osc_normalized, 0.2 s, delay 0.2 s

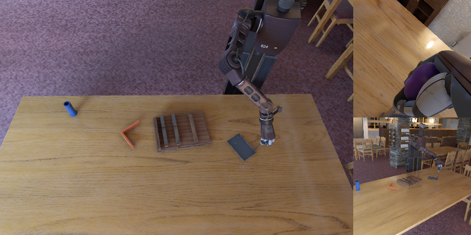R 571 59 159, -5 12 -99, 93 36 0, 22, tips 13 21 104, 19 54 104, 5 57 104, -8 36 47, -18 35 43. Base. Camera 1162 -314 1180, -52 -9 -85, -21 98 2

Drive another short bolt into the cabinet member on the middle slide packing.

[0.032, -0.027, 0.018, 0.045, 0.024, 0.001, 0.81, 0.000, 0.000, 0.000, 0.000, 0.000, 0.000, 0.000, 0.000, 0.000, 0.000, 0.000, 0.000, 0.000, 0.000, 0.000, 0.000, 0.000, 0.000]
